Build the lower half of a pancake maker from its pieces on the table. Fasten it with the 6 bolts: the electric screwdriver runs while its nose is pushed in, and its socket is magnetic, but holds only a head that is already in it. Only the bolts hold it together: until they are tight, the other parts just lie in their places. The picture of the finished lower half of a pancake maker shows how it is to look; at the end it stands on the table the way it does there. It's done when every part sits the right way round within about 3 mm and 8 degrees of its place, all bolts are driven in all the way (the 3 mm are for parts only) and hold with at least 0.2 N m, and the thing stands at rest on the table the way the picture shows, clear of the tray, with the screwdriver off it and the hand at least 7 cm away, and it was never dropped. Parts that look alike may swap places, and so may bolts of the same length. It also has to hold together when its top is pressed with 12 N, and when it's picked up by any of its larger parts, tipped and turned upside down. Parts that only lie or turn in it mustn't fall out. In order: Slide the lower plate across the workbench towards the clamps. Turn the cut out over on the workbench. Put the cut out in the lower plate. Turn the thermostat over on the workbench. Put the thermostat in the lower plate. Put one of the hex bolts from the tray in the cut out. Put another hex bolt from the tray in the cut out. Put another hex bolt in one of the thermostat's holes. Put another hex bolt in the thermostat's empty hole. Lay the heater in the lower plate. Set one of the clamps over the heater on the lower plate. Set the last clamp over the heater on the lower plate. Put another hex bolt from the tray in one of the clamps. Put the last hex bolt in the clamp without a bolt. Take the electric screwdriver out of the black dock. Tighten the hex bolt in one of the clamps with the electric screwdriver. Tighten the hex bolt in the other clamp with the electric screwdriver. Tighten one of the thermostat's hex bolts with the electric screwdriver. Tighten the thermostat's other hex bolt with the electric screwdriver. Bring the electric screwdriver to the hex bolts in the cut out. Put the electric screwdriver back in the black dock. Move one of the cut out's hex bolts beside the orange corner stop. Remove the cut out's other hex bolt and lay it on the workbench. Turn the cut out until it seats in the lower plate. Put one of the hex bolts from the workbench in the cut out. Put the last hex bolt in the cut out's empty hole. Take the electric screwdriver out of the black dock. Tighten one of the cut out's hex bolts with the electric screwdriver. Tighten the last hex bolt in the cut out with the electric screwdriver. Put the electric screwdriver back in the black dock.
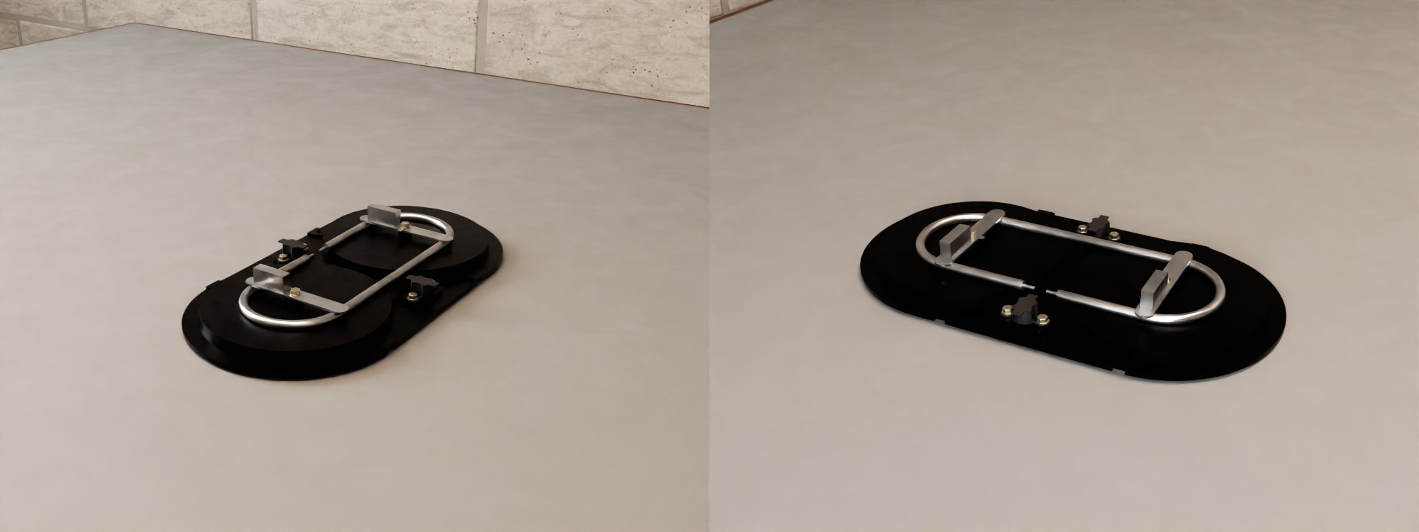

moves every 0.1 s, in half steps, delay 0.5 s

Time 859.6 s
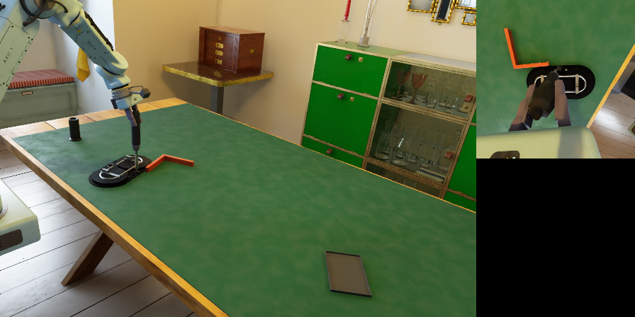C524 R423611546536593492478500402028e378512492

hold
hold
hold
hold
hold
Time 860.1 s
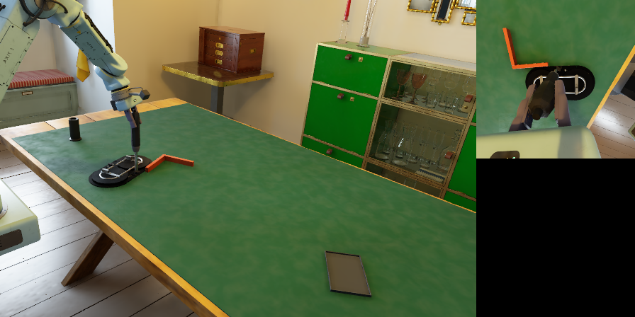C524 R423612545537593492478500402028e378512492

R500502500
R500506500
R498510500
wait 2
R500506500
R500508500
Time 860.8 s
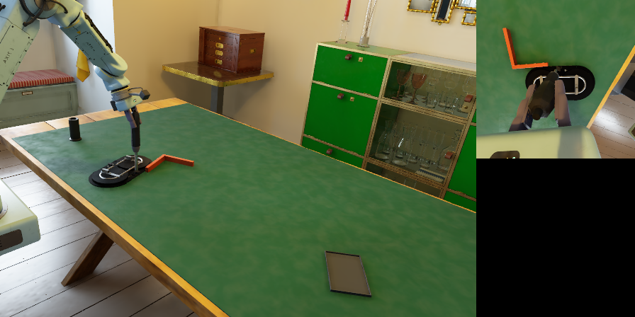C524 R423612545537593492478500402028e378512492

hold
hold
R500508500
hold
hold
hold
R500508500
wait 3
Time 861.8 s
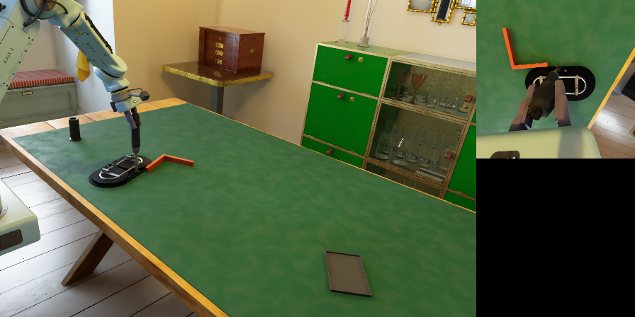C524 R423613545537593492479500402028e378513493

hold
hold
hold
hold
R500510500
hold
R500508500
hold
hold
hold
hold
hold
hold
R500510500
hold
R500508500
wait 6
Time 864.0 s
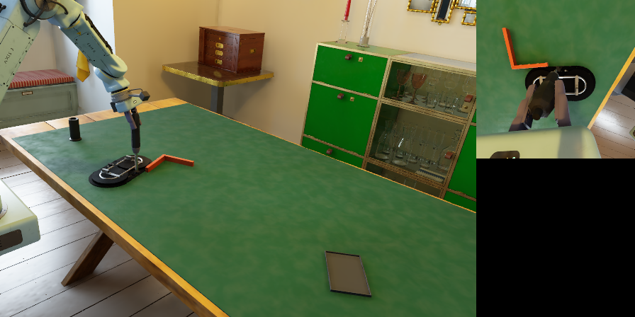C524 R423613545537593492479500402028e378513493

hold
hold
hold
Re495504508
R498506500
R496494504
R496490504
R498498504502500504500
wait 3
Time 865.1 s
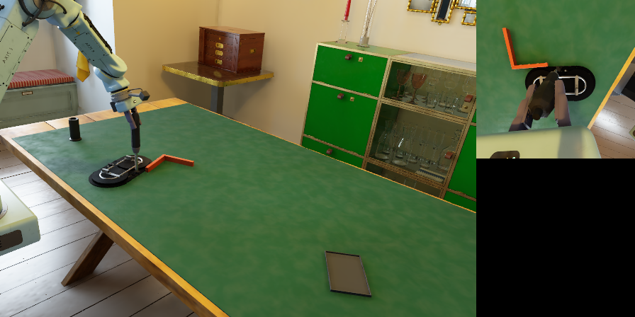C524 R423612545537592492479500402028e377513493

hold
hold
hold
R498500500
R498496500
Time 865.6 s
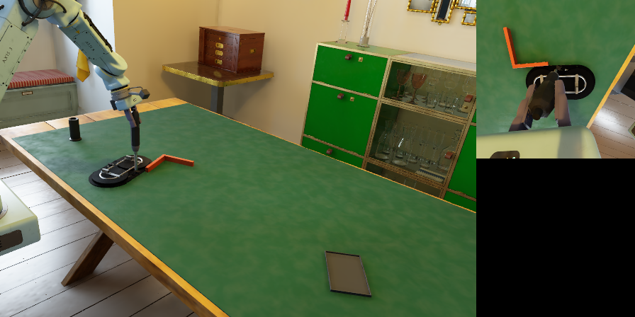C524 R423611546536593492478500402028e377512493

R500490502
R502486504
R501488508
R501492512
R500496514
R500498514
